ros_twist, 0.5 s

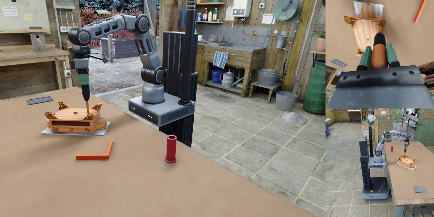R 516 61 279, -1 -1 -100, 46 89 -1, 34. Base. Camera 903 994 549, -63 -67 -39, -74 68 3

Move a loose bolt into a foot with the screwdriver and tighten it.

twist: {linear: {x: 0.002, y: 0.000, z: -0.004}, angular: {x: 0.00, y: 0.00, z: 0.00}}
gripper: {position: 0.020}
cmd_vel: {linear: {x: 0.000, y: 0.000}, angular: {z: 0.000}}
